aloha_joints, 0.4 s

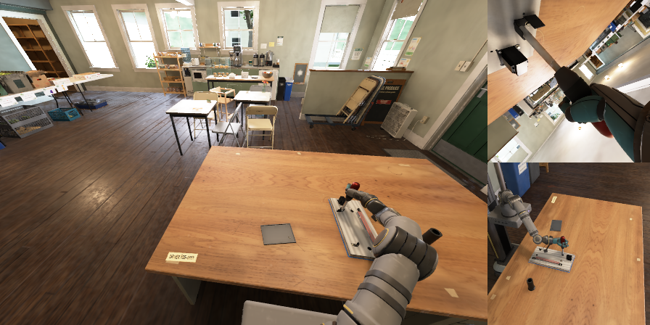R joints 42 64 5 62 102 57 139, 677 -290 162, 94 -34 -6, 33 94 -9, 0, tips 31 55 85, 17 30 60, 5 29 59. Torso joints 505. Base. Camera 27 169 732, 80 11 -59, 13 -99 0
[0.729, 1.118, 0.096, 1.077, 1.780, 0.995, 2.427, 0.00, 0.031, 0.055, 0.085, 0.017, 0.030, 0.060, 0.005, 0.029, 0.059, 0.505, 0.000, 0.000, 0.000]

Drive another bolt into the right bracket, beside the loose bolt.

[0.731, 1.115, 0.095, 1.084, 1.779, 0.996, 2.427, 0.00, 0.029, 0.060, 0.082, 0.018, 0.037, 0.045, 0.005, 0.039, 0.046, 0.505, 0.000, 0.000, 0.000]
